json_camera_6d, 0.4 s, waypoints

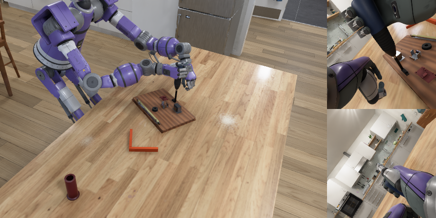R 132 -221 1473, 91 -26 32, 41 57 -71, 0, tips 66 95 80, 22 46 82, 5 42 80, -11 40 78. L 124 -113 1599, -8 79 61, -42 -58 69, 1, tips 17 -35 106, 18 -59 108, 7 -43 74, -10 -40 66. Base. Camera 1717, 8 -78 -62
{"right": {"position": [0.132, -0.221, 1.473], "rotation": [-0.002, -0.781, -0.624, 0.411, 0.568, -0.713], "gripper": 0.000, "thumb": [0.066, 0.095, 0.080], "index": [0.022, 0.046, 0.082], "middle": [0.005, 0.042, 0.080], "ring": [-0.011, 0.040, 0.078]}, "left": {"position": [0.124, -0.113, 1.599], "rotation": [-0.902, 0.207, -0.379, -0.425, -0.583, 0.693], "gripper": 0.001, "thumb": [0.017, -0.035, 0.106], "index": [0.018, -0.059, 0.108], "middle": [0.007, -0.043, 0.074], "ring": [-0.010, -0.040, 0.066]}, "base": [0.000, 0.000, 0.000]}

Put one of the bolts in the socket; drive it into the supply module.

{"right": {"position": [0.131, -0.220, 1.471], "rotation": [0.002, -0.782, -0.623, 0.410, 0.569, -0.713], "gripper": 0.000, "thumb": [0.064, 0.095, 0.080], "index": [0.022, 0.047, 0.078], "middle": [0.005, 0.043, 0.076], "ring": [-0.011, 0.040, 0.074]}, "left": {"position": [0.124, -0.114, 1.598], "rotation": [-0.902, 0.207, -0.379, -0.425, -0.583, 0.693], "gripper": 0.001, "thumb": [0.017, -0.035, 0.106], "index": [0.018, -0.059, 0.108], "middle": [0.006, -0.043, 0.074], "ring": [-0.010, -0.040, 0.066]}, "base": [0.000, 0.000, 0.000]}
